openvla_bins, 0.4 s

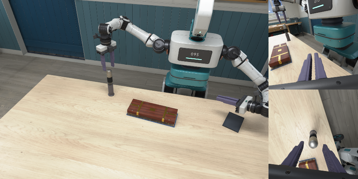R -172 -153 1314, 1 79 61, 67 -46 58, 62. L 526 53 1213, -70 -22 68, 69 -45 57, 9. Base. Camera 938, 0 -78 -62

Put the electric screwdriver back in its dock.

128 127 127 128 128 128 124 128 128 128 128 128 128 19 128 128 128
